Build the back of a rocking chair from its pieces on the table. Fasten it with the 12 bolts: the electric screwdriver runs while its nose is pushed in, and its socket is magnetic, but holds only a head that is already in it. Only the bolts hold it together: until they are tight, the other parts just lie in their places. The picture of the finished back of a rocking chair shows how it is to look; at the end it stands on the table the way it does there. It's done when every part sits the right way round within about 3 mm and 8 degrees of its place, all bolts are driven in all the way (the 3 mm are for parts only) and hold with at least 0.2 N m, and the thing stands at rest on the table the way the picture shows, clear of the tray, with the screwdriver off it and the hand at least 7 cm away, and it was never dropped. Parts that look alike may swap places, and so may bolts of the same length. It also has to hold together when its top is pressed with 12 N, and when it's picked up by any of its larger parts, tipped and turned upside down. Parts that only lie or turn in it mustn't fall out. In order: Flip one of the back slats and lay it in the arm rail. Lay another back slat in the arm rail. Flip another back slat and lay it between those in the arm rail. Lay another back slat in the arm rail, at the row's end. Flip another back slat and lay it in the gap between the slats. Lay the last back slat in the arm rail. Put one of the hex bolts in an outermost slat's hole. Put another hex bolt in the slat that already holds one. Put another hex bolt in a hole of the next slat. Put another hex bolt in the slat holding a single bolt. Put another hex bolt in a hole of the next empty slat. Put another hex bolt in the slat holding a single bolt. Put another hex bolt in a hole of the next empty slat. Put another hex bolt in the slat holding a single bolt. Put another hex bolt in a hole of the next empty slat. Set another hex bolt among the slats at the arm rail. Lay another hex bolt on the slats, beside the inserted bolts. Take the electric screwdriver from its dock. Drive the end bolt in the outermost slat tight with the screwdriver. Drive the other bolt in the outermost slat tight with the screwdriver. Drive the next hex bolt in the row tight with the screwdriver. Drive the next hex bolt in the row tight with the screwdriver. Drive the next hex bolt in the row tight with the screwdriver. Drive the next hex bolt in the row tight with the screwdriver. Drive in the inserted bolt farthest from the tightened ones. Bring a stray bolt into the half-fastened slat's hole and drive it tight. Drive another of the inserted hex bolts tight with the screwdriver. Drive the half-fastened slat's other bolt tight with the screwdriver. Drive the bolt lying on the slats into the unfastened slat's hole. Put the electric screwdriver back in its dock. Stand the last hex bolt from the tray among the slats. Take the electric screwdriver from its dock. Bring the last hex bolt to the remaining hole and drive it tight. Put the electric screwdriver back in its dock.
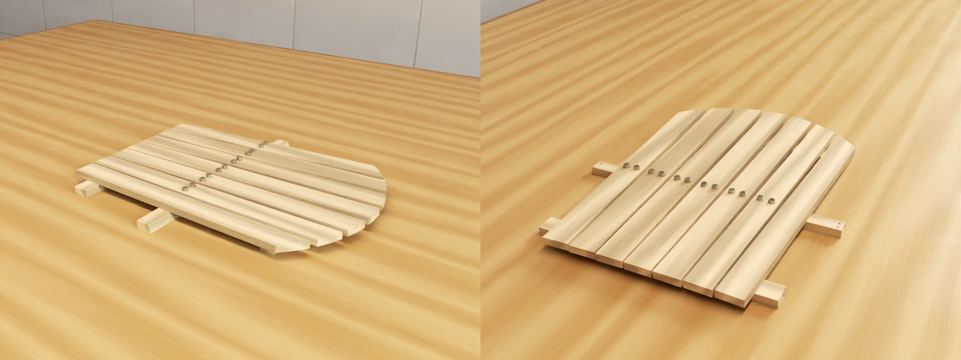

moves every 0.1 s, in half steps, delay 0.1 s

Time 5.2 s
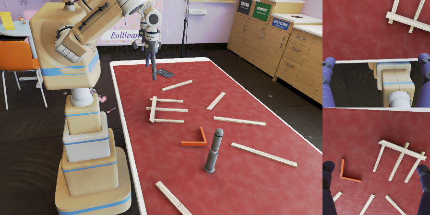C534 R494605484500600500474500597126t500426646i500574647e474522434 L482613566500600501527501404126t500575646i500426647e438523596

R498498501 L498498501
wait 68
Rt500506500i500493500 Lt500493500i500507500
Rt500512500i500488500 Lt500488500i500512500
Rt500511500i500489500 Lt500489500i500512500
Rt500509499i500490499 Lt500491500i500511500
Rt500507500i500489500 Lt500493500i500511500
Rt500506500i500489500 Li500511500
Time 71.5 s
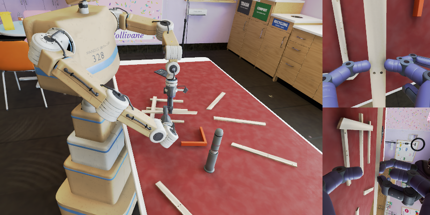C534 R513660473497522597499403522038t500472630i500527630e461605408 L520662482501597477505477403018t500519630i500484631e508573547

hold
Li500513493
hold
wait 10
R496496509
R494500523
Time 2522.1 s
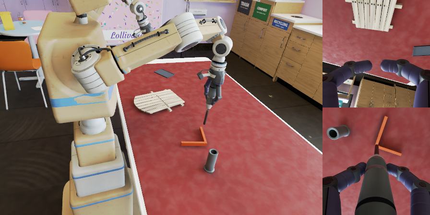C534 R560619452499600500467500594026t500479645i500521646e517541417 L494602562540591514440514579011t500514630i500486631e426527584

B503548517
B502537513
Rt500525489 B501523508
B501511504
B502510504
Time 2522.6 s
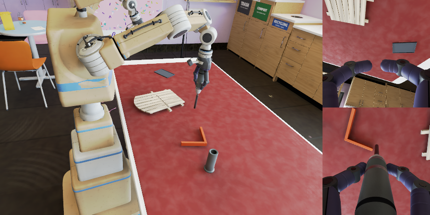C534 R553619482499600500462500592026t500479645i500521646e513541443 L482602587539591516436514576011t500514630i500486631e414527605

B504520507
B506533511
B509545516
B511554519
B511559521
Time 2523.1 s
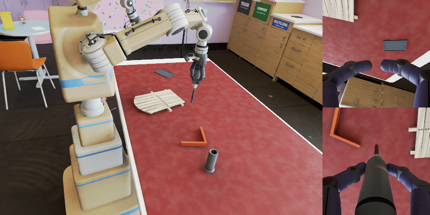C534 R550619499499600500459499591026t500479645i500521646e511541461 L476601602538591518433514573011t500514630i500486631e405528620

B511560521
B511559521
B510554519
B509546516
B507535513
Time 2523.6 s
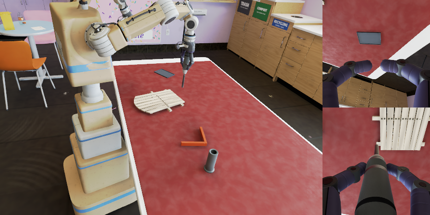C534 R541619540499600500452500588026t500479645i500521646e505541498 L459602638537591520428514568011t500514630i500486631e388527648

B504522508
hold
hold
hold
hold
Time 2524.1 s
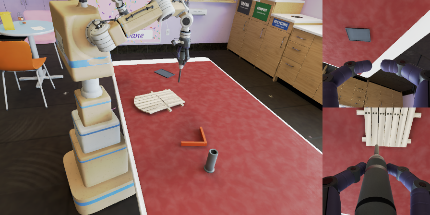C534 R538619553499600500450499586026t500479645i500521646e503541509 L453601648537591522427514566011t500514630i500486631e383527657

hold
hold
hold
hold
hold
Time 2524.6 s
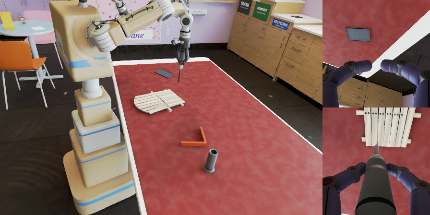C534 R538619553499600500450500586026t500479645i500521646e503541510 L453602648537591521426514566011t500514630i500486631e382527658

hold
hold
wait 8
Lt500502500i500498500
R488500497 L502504490500506500500t500504500i500496500
R478504498e502494490 L509514482500514502500t500502500i500498500
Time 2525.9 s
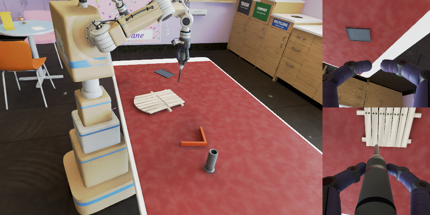C534 R538619553499600500450500586026t500479645i500521646e503541510 L453602648537591521427514566012t500514630i500486631e382527658

R457514497 L517532465497528503500t500512500i500488500
R439522497 L523548448497542503500t500505500i500495500
R419534500500500500500 L533562434495554503500t500512500i500488500
R409540502500500498500 L539570427496560501500t500503502i500491506
R400546504e509518496 L540574423495566497500t500509501i500489502
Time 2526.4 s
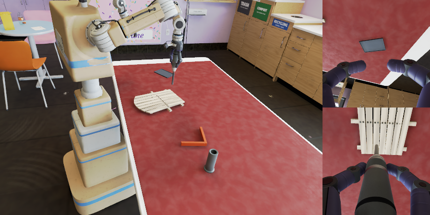C534 R526625553500600500450500586026t500479645i500521646e506541504 L459612638538592508449514585031t500524630i500477631e389532660

R400546504 L539574421495566495500t500505505i500488511
R406546505 L540574423494566490500t500506502i500493503e553556503
R421546503500500500500 L541574426495566488500t500505506i500491508
R440544501 L543576426496564484500t500513511i500488507
R457540499 L544580424495564480500t500520511i500479507
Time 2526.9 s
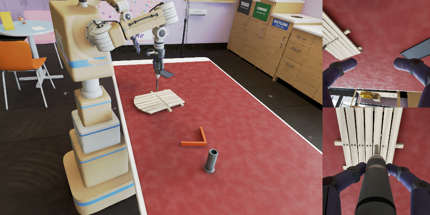C534 R502638555502600500450501587026t500479645i500521646e507547506 L471632617539590481506518598056t500534635i500462640e404546661

R476526498 L542578424493562478500t500526507i500480503
R488518497 L542582422494562474500
R497508497 L542580424495560470500
L541576428494558467500e549578461
L539574429494554467500
